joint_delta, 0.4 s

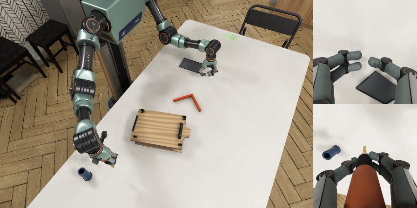R joints 51 56 50 37 -114 -57, 467 -681 231, 0 6 -100, 92 39 2, 18, tips 0 -20 145, 12 15 146, -12 16 146. L joints 36 -12 68 -10 -105 47, 594 135 41, 0 0 -100, -75 -67 0, 11, tips 0 15 130, 12 -13 131, -12 -13 131. Torso joints 671. Base. Camera 838 -795 1088, -33 45 -83, 85 52 -5

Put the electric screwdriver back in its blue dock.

R456584510559505492485t500532483i500476488m500474487 L501501498501501500499t500499500i500500500m500501500 B500500500
